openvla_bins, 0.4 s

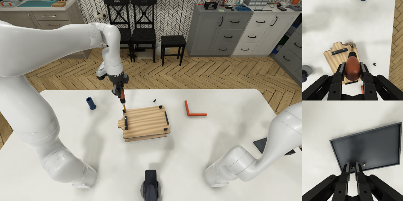R 682 288 788, -1 63 78, 100 -3 4, 12. L -164 -47 738, 0 63 78, 14 -77 62, 34. Camera 1581, 0 -63 -77

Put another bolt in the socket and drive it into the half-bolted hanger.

128 128 128 128 128 128 36 126 128 128 128 128 128 1
